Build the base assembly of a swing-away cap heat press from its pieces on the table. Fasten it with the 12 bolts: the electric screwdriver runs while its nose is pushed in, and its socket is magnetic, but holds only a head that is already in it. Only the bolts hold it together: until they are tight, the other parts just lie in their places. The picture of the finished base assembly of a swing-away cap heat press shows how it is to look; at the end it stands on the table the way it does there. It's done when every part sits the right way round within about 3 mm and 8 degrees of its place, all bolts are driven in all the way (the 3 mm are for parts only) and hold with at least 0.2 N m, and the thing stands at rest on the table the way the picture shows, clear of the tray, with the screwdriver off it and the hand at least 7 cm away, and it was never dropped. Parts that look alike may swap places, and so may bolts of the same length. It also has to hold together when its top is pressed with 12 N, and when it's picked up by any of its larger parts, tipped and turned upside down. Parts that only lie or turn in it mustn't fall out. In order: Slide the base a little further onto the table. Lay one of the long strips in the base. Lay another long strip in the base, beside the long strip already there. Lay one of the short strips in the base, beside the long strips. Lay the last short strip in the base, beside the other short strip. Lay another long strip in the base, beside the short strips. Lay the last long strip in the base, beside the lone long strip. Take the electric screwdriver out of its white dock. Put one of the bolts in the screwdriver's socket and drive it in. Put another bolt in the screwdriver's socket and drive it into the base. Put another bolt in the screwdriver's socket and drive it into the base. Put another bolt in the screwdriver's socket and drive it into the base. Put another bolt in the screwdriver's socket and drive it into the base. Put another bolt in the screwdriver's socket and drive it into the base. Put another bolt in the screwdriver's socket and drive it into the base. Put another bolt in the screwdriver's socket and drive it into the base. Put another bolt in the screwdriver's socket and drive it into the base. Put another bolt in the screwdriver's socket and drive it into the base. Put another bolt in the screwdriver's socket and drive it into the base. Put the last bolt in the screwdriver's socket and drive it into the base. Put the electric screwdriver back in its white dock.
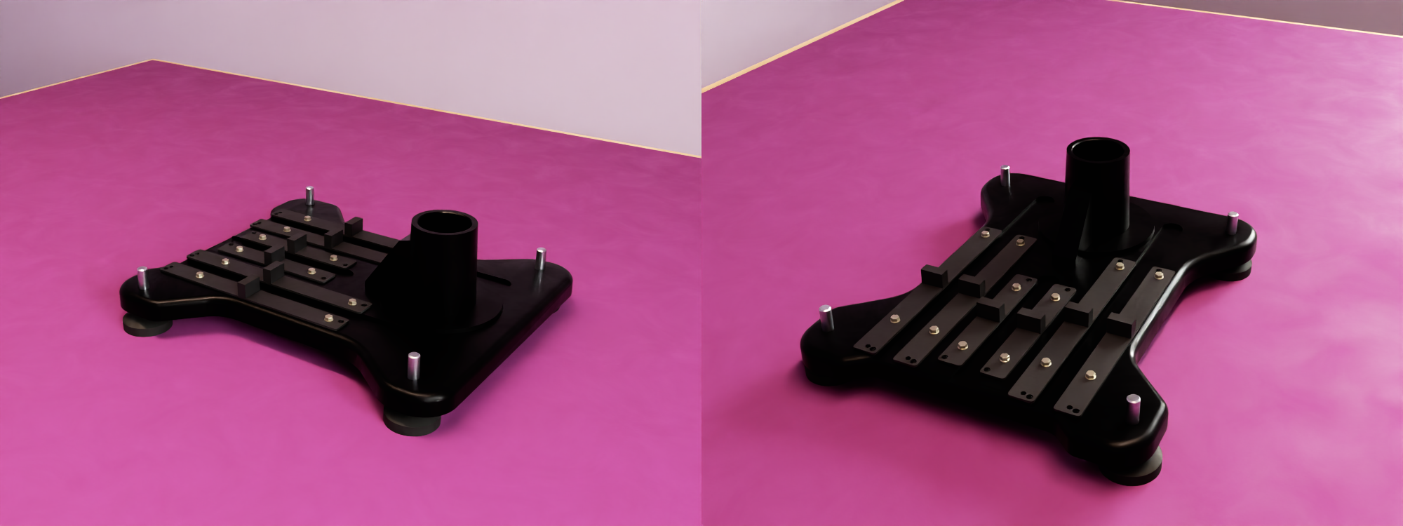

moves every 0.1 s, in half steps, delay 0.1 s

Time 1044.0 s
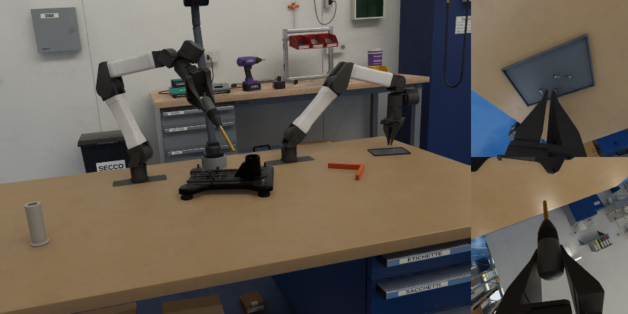C514 R475549603546547425589472536037 L656612694502600509409499540008

L534508520503422492500
L528510520501432493500
L522512517501448493500
L517514514501462496500
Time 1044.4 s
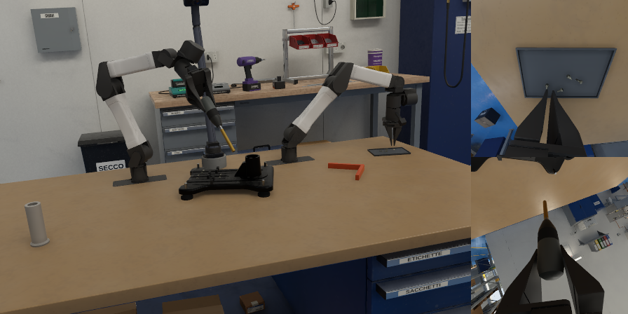C514 R475549603546547425589472536037 L660613697503599510400502504008

L508516511
L506514509501488499500
L501512507
hold
